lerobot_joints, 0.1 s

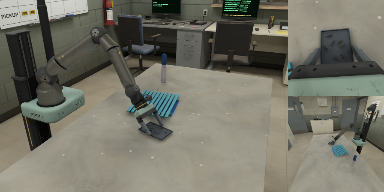R joints -36 51 -38 103 -53 -8 -91, 698 38 24, 65 -16 -75, -25 -97 -1, 96. Torso joints 431. Base. Camera 1152 -980 725, -41 81 -42, 90 44 -2
{"j1.pos": -36.1, "j2.pos": 50.6, "j3.pos": -37.6, "j4.pos": 103.2, "j5.pos": -53.0, "j6.pos": -8.0, "j7.pos": -91.1, "grip.pos": 87, "t1.pos": 430.8, "forward.pos": 0.0, "left.pos": 0.0, "turn_left.pos": 0.0}

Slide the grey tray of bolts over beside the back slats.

{"j1.pos": -44.1, "j2.pos": 51.1, "j3.pos": -45.8, "j4.pos": 110.6, "j5.pos": -47.8, "j6.pos": -13.3, "j7.pos": -92.4, "grip.pos": 76, "t1.pos": 431.1, "forward.pos": 0.0, "left.pos": 0.0, "turn_left.pos": 0.0}
